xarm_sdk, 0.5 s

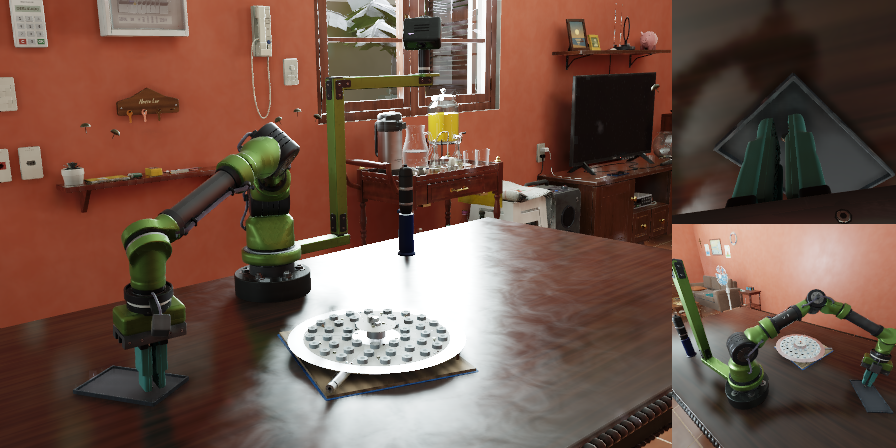R 311 -419 786, -13 0 -99, -4 -100 1, 10. Camera 1256 -786 1228, -77 60 -21, 62 79 -3
arm.set_servo_cartesian([310.7, -419.5, 785.6, 179.7, 7.4, -2.5])
arm.set_gripper_position(92)

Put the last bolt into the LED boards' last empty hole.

arm.set_servo_cartesian([311.0, -419.6, 778.0, 179.7, 7.4, -2.5])
